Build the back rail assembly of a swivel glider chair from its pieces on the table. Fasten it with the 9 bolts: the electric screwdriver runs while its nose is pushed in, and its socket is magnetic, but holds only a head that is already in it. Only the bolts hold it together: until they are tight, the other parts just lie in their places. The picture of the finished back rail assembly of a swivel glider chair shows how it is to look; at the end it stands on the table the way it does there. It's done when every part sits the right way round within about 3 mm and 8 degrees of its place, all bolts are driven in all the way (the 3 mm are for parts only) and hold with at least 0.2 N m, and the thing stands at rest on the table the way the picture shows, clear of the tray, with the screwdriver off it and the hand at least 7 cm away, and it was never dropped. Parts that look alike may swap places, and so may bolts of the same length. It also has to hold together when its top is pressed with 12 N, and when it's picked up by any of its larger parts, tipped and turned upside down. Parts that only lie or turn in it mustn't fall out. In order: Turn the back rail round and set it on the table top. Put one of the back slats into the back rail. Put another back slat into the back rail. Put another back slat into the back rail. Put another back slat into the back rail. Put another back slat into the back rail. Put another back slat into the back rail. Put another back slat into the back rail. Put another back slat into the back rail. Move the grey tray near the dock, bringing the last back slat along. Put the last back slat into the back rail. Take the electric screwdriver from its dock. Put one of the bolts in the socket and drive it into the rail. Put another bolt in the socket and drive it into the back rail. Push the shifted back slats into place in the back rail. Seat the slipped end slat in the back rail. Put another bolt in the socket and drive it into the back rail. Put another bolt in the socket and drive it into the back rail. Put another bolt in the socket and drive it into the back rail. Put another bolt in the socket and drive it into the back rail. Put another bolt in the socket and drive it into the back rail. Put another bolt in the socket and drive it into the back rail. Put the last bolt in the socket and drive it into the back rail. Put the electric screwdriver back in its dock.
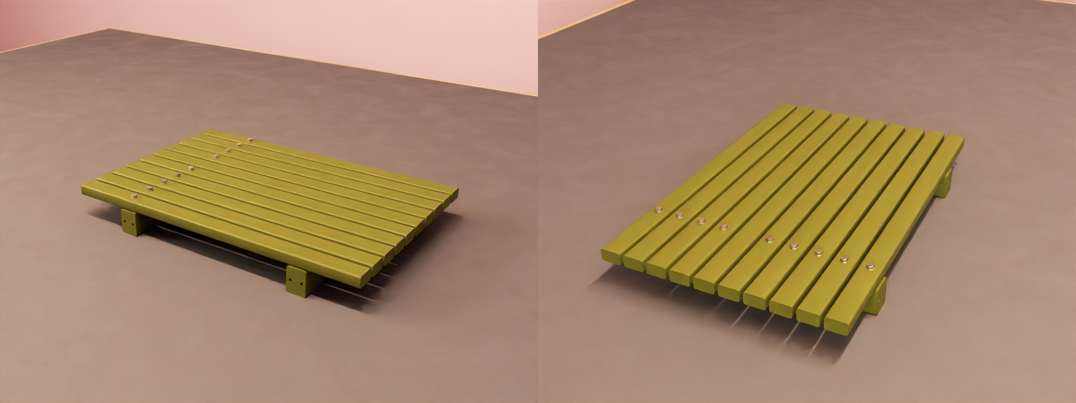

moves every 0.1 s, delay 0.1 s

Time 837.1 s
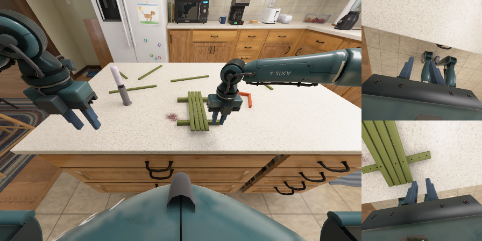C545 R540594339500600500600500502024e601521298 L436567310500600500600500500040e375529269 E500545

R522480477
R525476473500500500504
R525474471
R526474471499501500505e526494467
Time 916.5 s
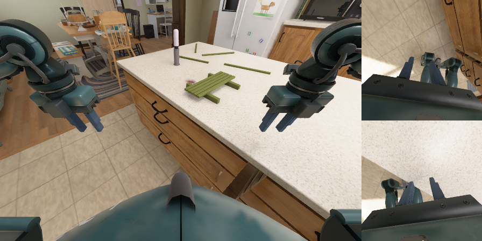C545 R569570312500600502600501497040e629528268 L436570311501600500600499500040e375533271 E500545

R520499539506513504500 L500494500500500501500
R524499545507515504500
R528501547508516503500
R531502545508515503500
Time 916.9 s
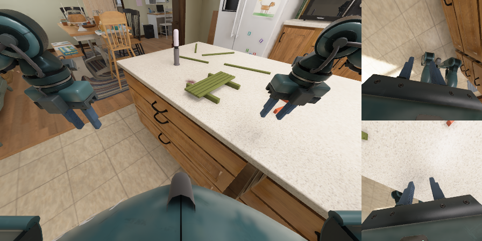C545 R578570329495599511597507478040e629530268 L436567311500600500600500500040e375533271 E500545

R533501541508515502500
R536501537508516501500e500500499
R540501535508515500500
R544502533508515499500
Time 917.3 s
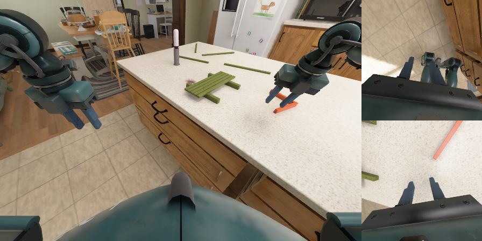C545 R593570346496597523590514458040e629530268 L436567311500600500600500500040e376533271 E500545

R545503530507514498500
R546504525507514498500
R548504522506514497500
R550505518506514496500
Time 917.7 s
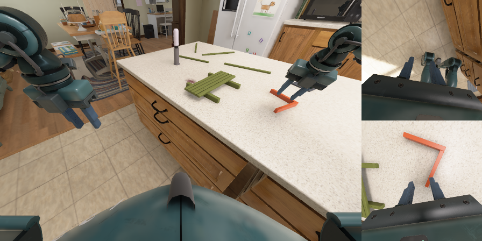C545 R610571357503595531581516443040e629531269 L436566311500600500600500500040e376532271 E500545

R551506514506513496500e501500499
R553507510505513495500
R555507508505513494500
R554508505504513494500
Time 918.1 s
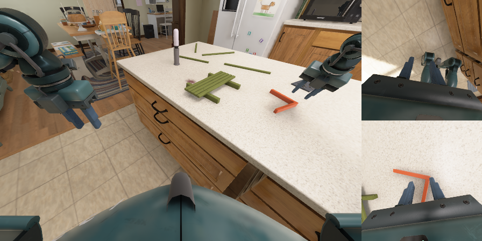C545 R635574364517591537567517428040e629533269 L436567311500600500600500500040e375533271 E500545

R553506500504512494500
R552504496503512493500
R553504493502512493500
R553504490502512493500
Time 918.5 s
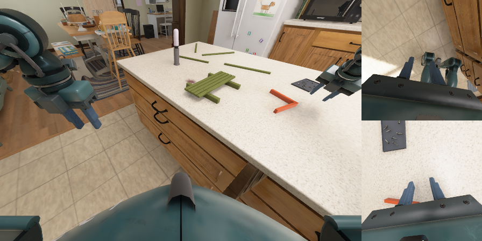C545 R655576364530588537556516419040e629534269 L436567311500600500600500500040e375533271 E500545

R553503487502511492500
R552502483501511492500
R550502480500511492500e501499498
R549501478500511491500 Le499499499
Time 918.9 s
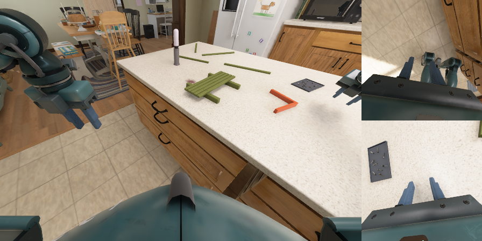C545 R678578358545583533543512411040e629535269 L436567311500600500600500500040e375533271 E500545

R548500476500510491500e500500499
R547500474499510491500
R545495472499510491500
R543499470498510491500
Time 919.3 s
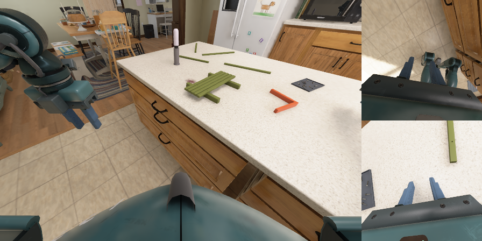C545 R699577348559577524530507405040e630535268 L436567311500600500600500500040e375533271 E500545

R541500469498509491500
R537500472499508492500
R530500476499507493500
R519500485499505496500
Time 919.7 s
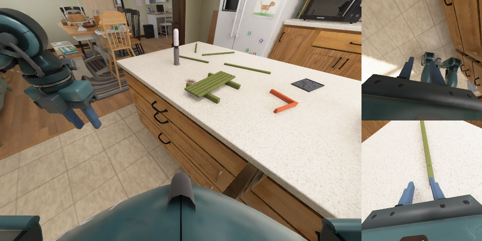C545 R718577333572569513516502401040e629538270 L436567311500600500600500500040e375533271 E500545

R509499493499502498500
hold
R500500500
hold
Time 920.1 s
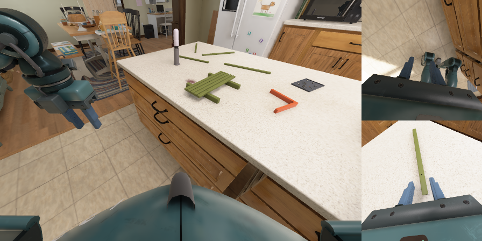C545 R721577331574567510514500401040e629538271 L436567311500600500600500500040e375533271 E500545

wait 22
R499502500500500500503
R496508499
R495513498500500500493
R496515498
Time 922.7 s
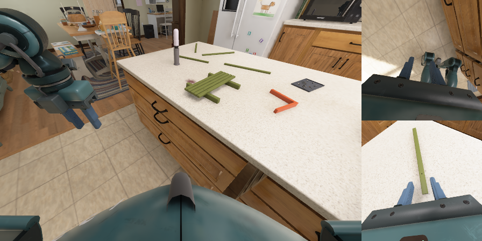C545 R720579330574567510514500401042e630539268 L436567311500600500600500500040e375533271 E500545

R497514499501500500494
R498513499
R499510500
hold
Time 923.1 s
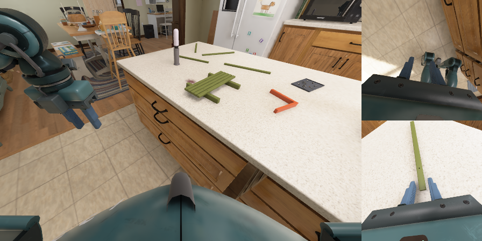C545 R719585330574566511514501401031e630540267 L436567311500600500600500500040e375533271 E500545

hold
R500500500500500500468
hold
hold
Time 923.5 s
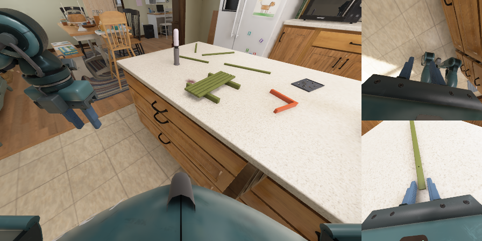C545 R719586330574566511514501401023e630540267 L436567311500600500600500500040e375533271 E500545

hold
hold
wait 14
R500497500 L500497500
R500490500e499490502 L500491500e499490499
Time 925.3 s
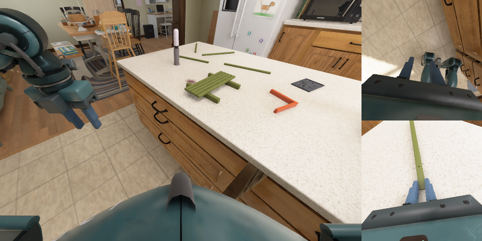C545 R719586330574566511514501401017e630540267 L436567311500600500600500500040e375533271 E500545

R500482500e499481502 L500483500e499481499
R500476500e499474502 L499476500e499475499
R500473500e500472501 L500473500e499472499
R500469501e500470501 L500470500e499469499
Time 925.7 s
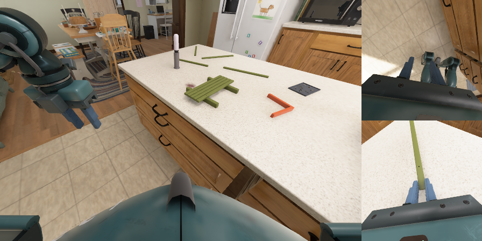C545 R719585330574567510513501401017e630539267 L436566311500600500600500500040e375532271 E500545

R499470500e500470501 L500470500e499470500
R500473500e500472500 L500473500e499473500
R500478500e500478500 L500478500e499478500
R500485500 L500486500
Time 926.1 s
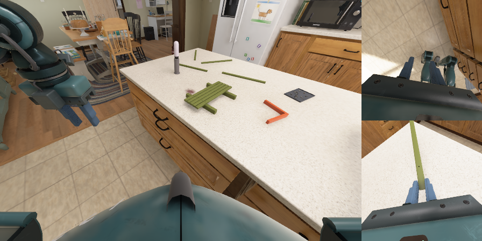C545 R719583330574567511514501401017e630539267 L436564311500600500600500500040e376531271 E500545

R501493499 L500494500
R501498500
hold
hold
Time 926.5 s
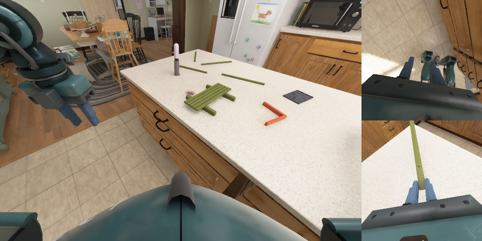C545 R719583330574567511514501401017e630538267 L436564311500600500600500500040e376530271 E500545

hold
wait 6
R492500501500499500500 L499502500
R480500502500497500500 L499506500
R466501503500495500500 L500508499
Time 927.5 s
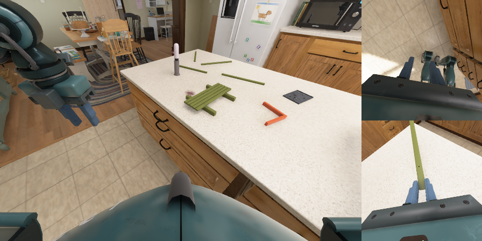C545 R715583331574567512515501401017e632537263 L436565311500600500600500500040e375530271 E500545

R456502504500494500500 L500507499
R450502504499493500500 L500505500
R447502504499493500500
R447501504500493501500
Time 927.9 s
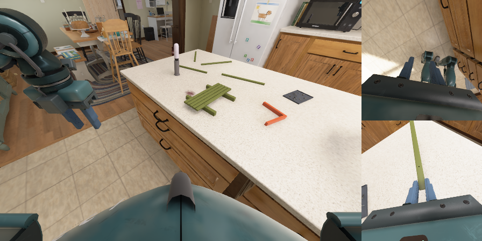C545 R698583332573566518524500403017e635538252 L436567311500600500600500500040e375531270 E500545

R447501504500493501500
R447501504499493500500
R446502504499493500500
R447503504500493501500
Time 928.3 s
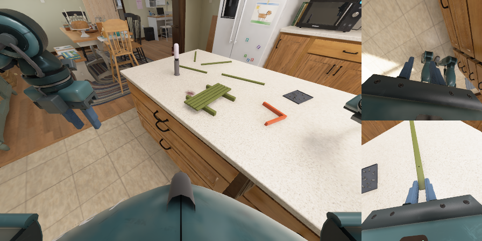C545 R672584334570567526535500406017e636540245 L436567311500600500600500500040e375531270 E500545

R448503504500493501500
R448503505499492500500
R448503506499492500500
R447503506499493501500
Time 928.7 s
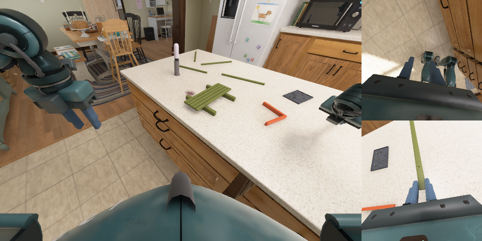C545 R650585336566567533545500411017e636540246 L436567311500600500600500500040e375531270 E500545

R446503506500493501500e497492518
R446502507500492500500
R447502507500492500500
R448503506499493501500e492491527
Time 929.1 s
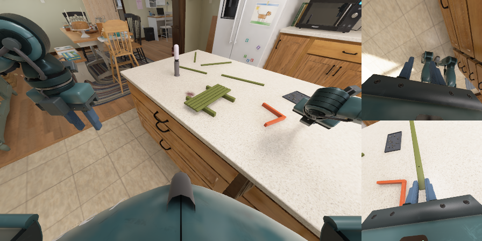C545 R627587339562568540555500416017e634539255 L436569311500600500600500500040e375532270 E500545

R447502505499493501500
R447500504500493500500
R447501504500493500500e485491532
R447500505500492500500
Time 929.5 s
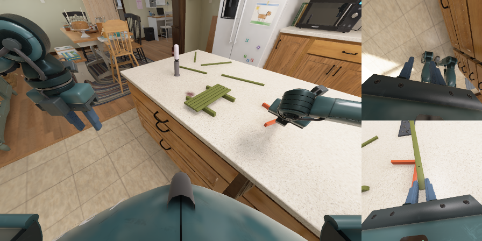C545 R607588341557569545562500421017e631535265 L436568311500600500600500500040e375531270 E500545

R446499505500492500500
R446500504500493501500
R447502504500493501500
R448501504500493500500e470493535
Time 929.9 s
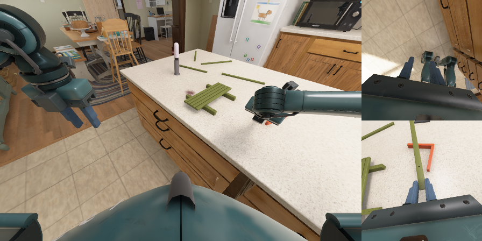C545 R583585343551569551570500429017e622530280 L436566311500600500600500500040e375531271 E500545

R448501504500493500500
R446501504500492500500
R446503504500492501500
R446502504500493501500e461499528
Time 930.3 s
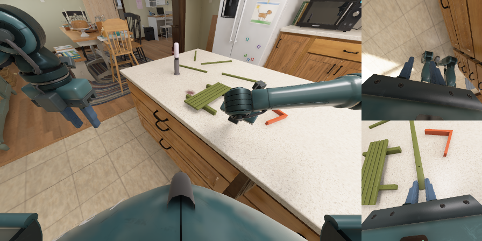C545 R557586344544570557578501438017e604528298 L436566311500600500600500500040e375531271 E500545

R447501504500493500500
R447501504500492500500
R449502504500492500500
R456501504500494501500
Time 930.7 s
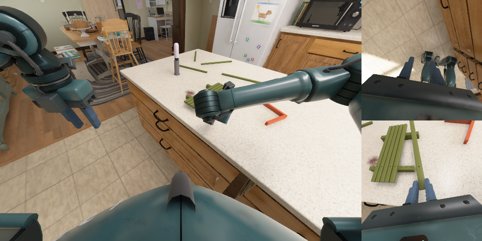C545 R535588346538570560584500446017e586529308 L436566311500600500600500500040e375531270 E500545

R465500503500495501500e472499509
R478500502
R491500501501498500500
hold
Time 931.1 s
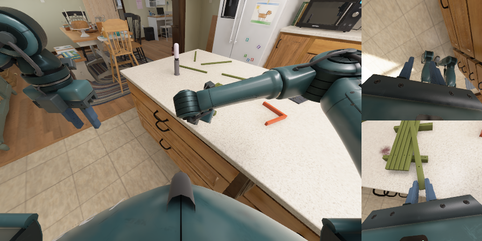C545 R524588347535570562587501451017e578530311 L436567311500600500600500500040e375531270 E500545

hold
hold
hold
B502503496
B506509489
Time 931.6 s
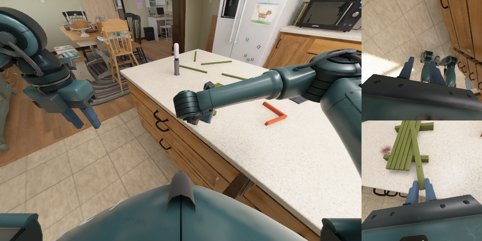C545 R524588347534570562587501451017e578530311 L436566311500600500600500500040e375531271 E500545

B512515481
R499500500 B517521473
B521526467
B524530462
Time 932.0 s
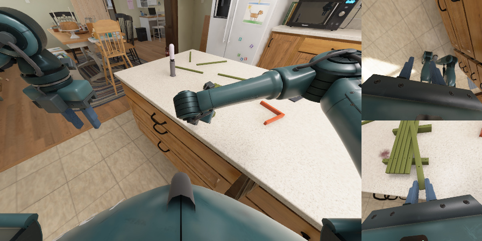C545 R524588347534570562587501451017e578530311 L436567311500600500600500500040e376531268 E500545

B526533458
B527534456
B527534456
B526533458
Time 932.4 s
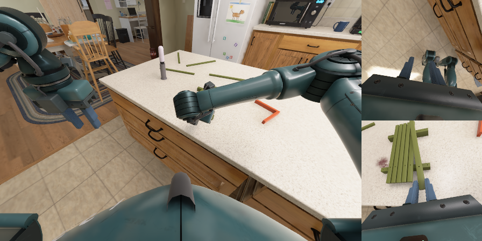C545 R524588347534570562587501451017e579530311 L436567311500600500600500500040e377531267 E500545

B524530461
L500500499 B520525466
B517521472
B512516480
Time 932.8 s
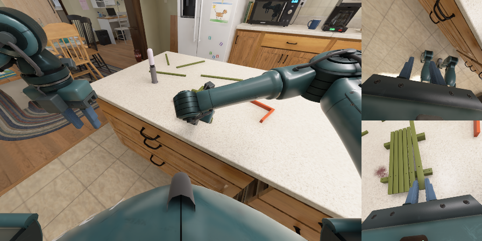C545 R524588347534570562587501451017e578530311 L436567310500600500600500500040e375531270 E500545

B507510488
hold
hold
hold
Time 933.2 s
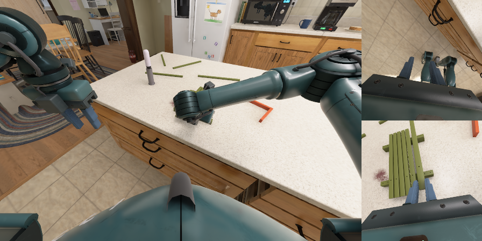C545 R524588347534570562587501451017e578530311 L436567310500600500600500500040e375531270 E500545

hold
hold
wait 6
R499503500
R497509500
